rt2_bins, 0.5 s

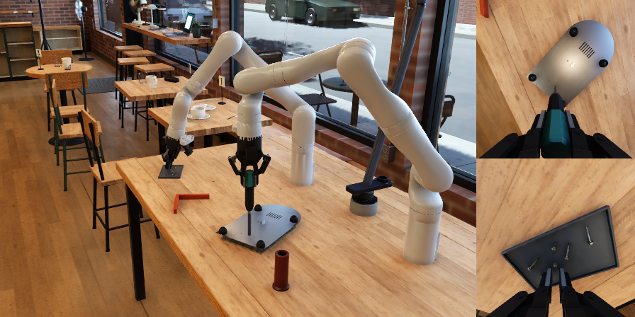R 519 -700 794, 17 -21 -96, 78 63 0, 10. L 492 18 987, -1 1 -100, -95 32 1, 27. Camera 1146 1254 1576, -42 -84 -35, -90 44 0

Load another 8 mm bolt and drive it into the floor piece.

0 128 128 124 128 128 128 225 128 128 125 128 128 128 203
